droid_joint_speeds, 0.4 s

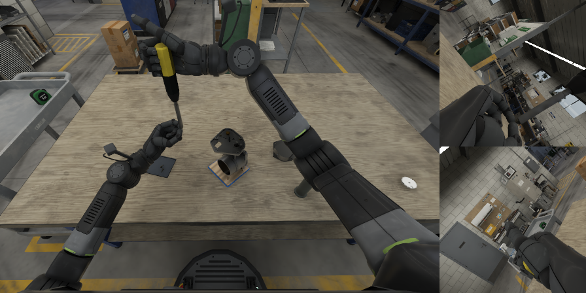R joints 61 6 -40 90 95 -49 56, 434 172 1244, -57 82 -1, 82 57 -1, 0, tips 66 95 80, 22 47 75, 5 45 75, -12 45 75, -29 48 75. L joints 4 27 -13 106 119 -25 8, 470 113 1012, 15 -97 21, -99 -16 -4, 0, tips 19 -40 105, 19 -54 107, 7 -45 63, -10 -43 56, -22 -42 51. Torso joints 325. Base. Head 0 50. Camera 79 2 1410, 63 0 -78, 0 -100 0

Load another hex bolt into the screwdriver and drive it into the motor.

[0.00, 0.00, 0.00, 0.00, 0.00, 0.00, 0.00, 1.00, 0.000, 0.000, 0.000, 0.000, 0.000, 0.000, 0.000, 0.000, 0.000, 0.000, 0.000, 0.000, 0.000, 0.000, 0.000, 0.00, 0.02, -0.01, 0.02, -0.01, 0.02, 0.03, 1.00, 0.000, 0.000, 0.000, 0.000, 0.000, 0.000, 0.000, 0.000, 0.000, 0.000, 0.000, 0.000, 0.000, 0.000, 0.000, 0.000, 0.000, 0.000, 0.000, 0.00, 0.00]
